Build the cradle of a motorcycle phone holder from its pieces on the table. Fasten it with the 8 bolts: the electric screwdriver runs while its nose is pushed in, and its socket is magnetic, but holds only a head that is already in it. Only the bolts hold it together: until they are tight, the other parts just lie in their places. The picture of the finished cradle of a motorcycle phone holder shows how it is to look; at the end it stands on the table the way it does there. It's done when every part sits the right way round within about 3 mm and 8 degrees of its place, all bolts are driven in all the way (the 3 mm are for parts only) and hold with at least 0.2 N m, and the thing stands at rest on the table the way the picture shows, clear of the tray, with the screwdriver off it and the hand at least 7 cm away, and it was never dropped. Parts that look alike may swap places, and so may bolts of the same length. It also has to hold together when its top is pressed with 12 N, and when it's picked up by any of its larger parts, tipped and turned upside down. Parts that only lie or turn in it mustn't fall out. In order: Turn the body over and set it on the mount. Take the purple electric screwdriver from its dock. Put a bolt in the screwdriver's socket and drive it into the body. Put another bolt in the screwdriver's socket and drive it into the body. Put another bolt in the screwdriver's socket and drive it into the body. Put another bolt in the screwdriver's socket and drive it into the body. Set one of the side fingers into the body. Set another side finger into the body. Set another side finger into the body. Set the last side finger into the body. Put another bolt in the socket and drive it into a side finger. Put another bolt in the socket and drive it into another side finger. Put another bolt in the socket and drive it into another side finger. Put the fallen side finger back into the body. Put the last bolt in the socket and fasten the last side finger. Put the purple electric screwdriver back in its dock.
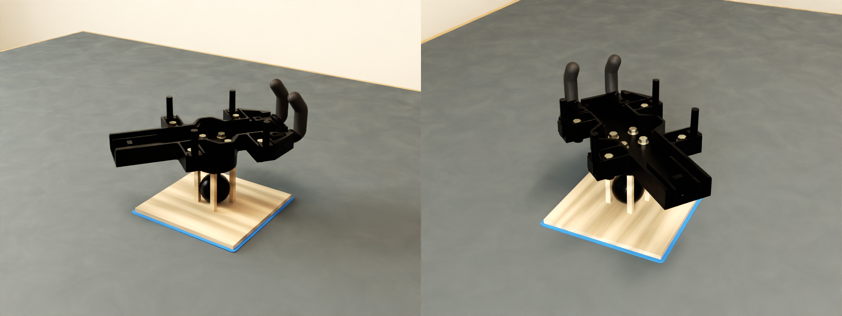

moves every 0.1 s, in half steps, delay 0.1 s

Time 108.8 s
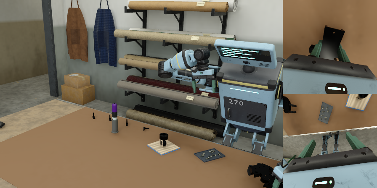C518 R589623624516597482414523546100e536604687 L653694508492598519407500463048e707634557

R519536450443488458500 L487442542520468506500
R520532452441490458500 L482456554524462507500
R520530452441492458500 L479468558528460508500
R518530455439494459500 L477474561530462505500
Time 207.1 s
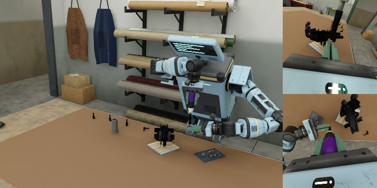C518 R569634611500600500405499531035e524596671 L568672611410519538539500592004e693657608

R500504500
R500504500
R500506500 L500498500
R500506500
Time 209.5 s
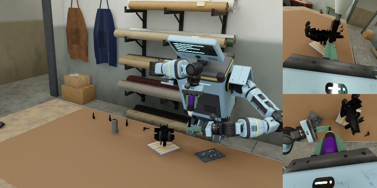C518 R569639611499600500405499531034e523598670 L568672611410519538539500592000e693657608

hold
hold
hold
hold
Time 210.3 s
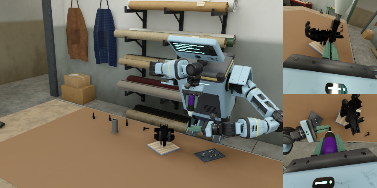C518 R569639611499600500405499531034e523598670 L568672611410519538539500592003e693657608

hold
hold
hold
hold
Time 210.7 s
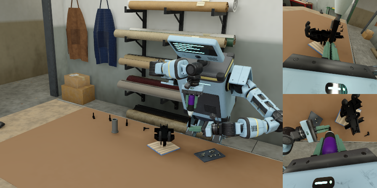C518 R569639611499600500405499531034e523598671 L568672611410519538539500592004e693657608

hold
hold
L500498500500500502515
R502502501
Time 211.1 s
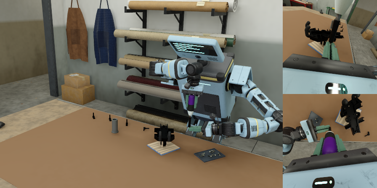C518 R569639611499600500405499531034e523599671 L568672611410519538539499592002e693657608

R502498501 L498498500
R502494500
L502504500
L521498491500500498500
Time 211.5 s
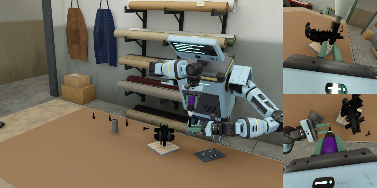C518 R569639611500600500405500531034e522599670 L568671611410518538539500592018e693657608

L541494482497500497494
R489490505 L555504479486498485500
R474480510 L558520476472498469500
R449484518 L554530477460500458500
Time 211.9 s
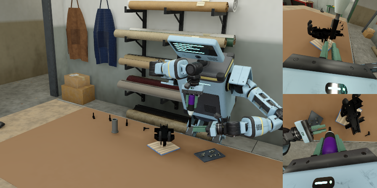C518 R568638611500600500405500531034e522598671 L576671608410525537538502592012e699652609

R425498523 L549538481450504452500
R409508525 L547538481446508451500
R407512524 L547536481444510451500
R409510525e439506545 L546536479444516453500
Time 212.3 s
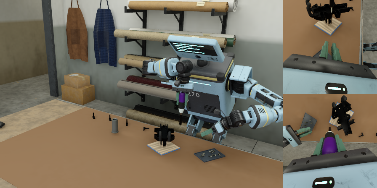C518 R553637616500600500405500531034e510599677 L587679604426563523544520587012e703639607

R411508525 L546534477444522453500e475480481
R427510521 L545532479448526451500
R446516515 L543528480449528450500
R469528507 L543530482453532449500
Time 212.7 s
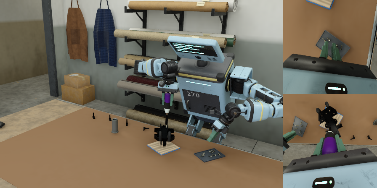C518 R535639620500600500405500531034e498601686 L597686599455589500566533568012e699635603

R488528503 L543524482457534448500
R500522500 L542522484463536447500
R502512500 L540520485467536446500e446494480
R502508500 L530516489475530452500
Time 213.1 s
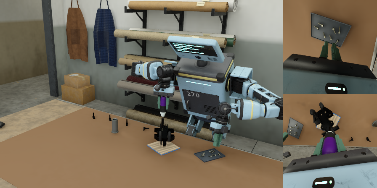C518 R531646621500600500405500531034e495604688 L606691595488596476590521539012e689635599

R500506502 L521510493484522465500
R500504502 L512506497494512481500
L504502499498504492500
hold
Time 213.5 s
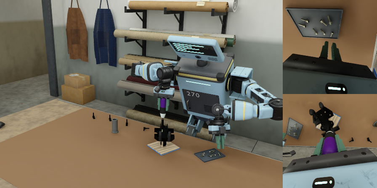C518 R531647622500600500405500531034e494605688 L611693593508593464598500522012e682634596

hold
hold
hold
hold
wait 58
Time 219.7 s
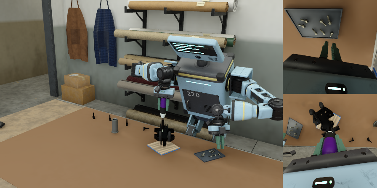C518 R531647622500600500405500531034e494605688 L611694593509593464598499522012e681634596

hold
hold
hold
hold
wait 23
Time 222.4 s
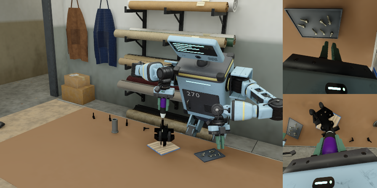C518 R531647622500600500405500531034e494605688 L611694593509593464598499522012e681634596

hold
hold
hold
hold
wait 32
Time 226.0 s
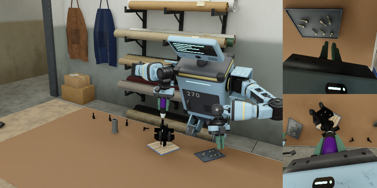C518 R531647622500600500405500531034e494605688 L611694593509593464598499522012e681634596

hold
hold
hold
hold
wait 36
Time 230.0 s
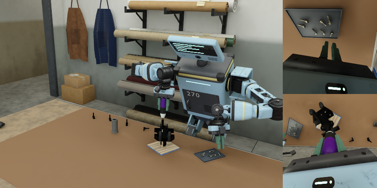C518 R531647622500600500405500531034e494605688 L611694593509593464598499522012e681634596

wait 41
L500502500
R500502500 L500518502500502500500
R500504500 L501538504500504500500
R500508500 L500544500
R502508500 L499536496
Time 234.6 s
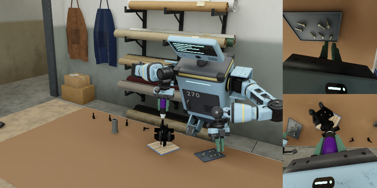C518 R531648621500600500405500531034e494605688 L611699593508593464598499520012e681636597

R502510500 L501524498
R500508500 L502514500500502500500
R500504502 L502508500
L500504500
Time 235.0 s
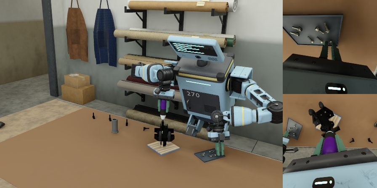C518 R531650621500600500405500531034e494606688 L612704593508593464598499520012e681639597

hold
hold
L500500500500500500488
hold
hold
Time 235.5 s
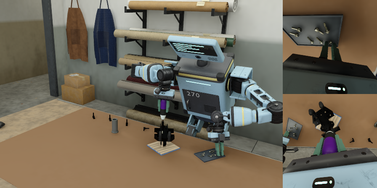C518 R531650622499600500405500531034e494606688 L612704593508593464598499520006e682639597

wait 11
R498502500
R498498500
R498496500
R498494500
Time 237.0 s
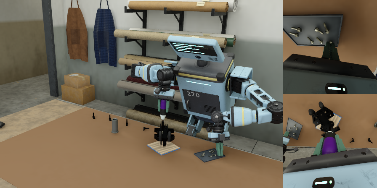C518 R531650622500600500405500531034e494606688 L612704593508593464598499520004e682639597

R500498500
R500504500
R500506500
hold
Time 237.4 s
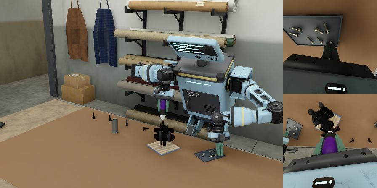C518 R531650622500600500405500531034e494606688 L612704593508593464598499520004e682639597

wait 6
R500500498
R500496498
R500494498
R502494500
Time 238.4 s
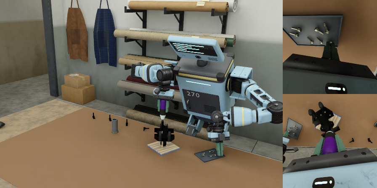C518 R531650621500600501405500531034e494606688 L612704593508593464598499520004e682639597

R502500501
R500506502
R500506500
hold
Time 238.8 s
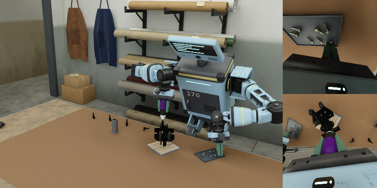C518 R531650621500600500405500531034e494606688 L612704593508593464598499520004e682639597

hold
hold
hold
hold
hold
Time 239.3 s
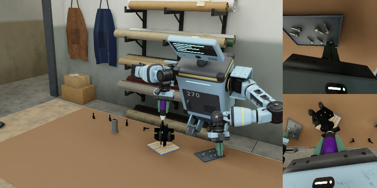C518 R531650621500600500405500531034e494607688 L611704593508593464598499520004e682639597

hold
hold
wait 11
R500500500 L500488500
R500504500 L498466500500500502500e501478496
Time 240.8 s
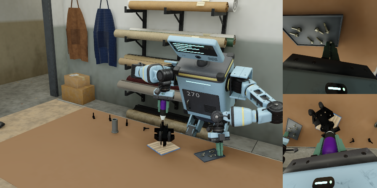C518 R531650621500600500405500531034e494607688 L612704593508593464598499520004e682639597

R500508502 L491448504504494509500
R500508502 L476442514511482522500
R500508500 L461450519520472534500
R498510500 L450466524529464545500
